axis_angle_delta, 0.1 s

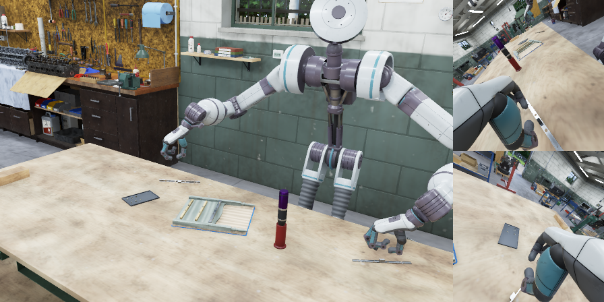R 499 -602 904, 0 0 -100, 82 -58 0, 7, tips 24 38 133, 26 78 135, 8 54 92. L 568 429 811, -1 -4 -100, -30 95 -3, 17, tips 24 -30 134, 26 -82 135, 8 -54 93. Base. Camera 1919 647 1608, -79 -52 -33, -56 83 3

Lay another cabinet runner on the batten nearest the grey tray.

right position: 0.0 0.0 0.0; rotation: 0.80 -0.59 0.15 0.1; gripper: 0.7; thumb: 0.0 0.0 0.0; index: 0.0 0.0 0.0; middle: 0.0 0.0 0.0
left position: -0.2 0.0 -0.2; rotation: -0.03 0.02 -1.00 13.0; gripper: 1.0; thumb: 0.0 -0.6 0.0; index: 0.0 0.4 0.0; middle: 0.0 0.0 0.0
base: 0.0 0.0 0.0
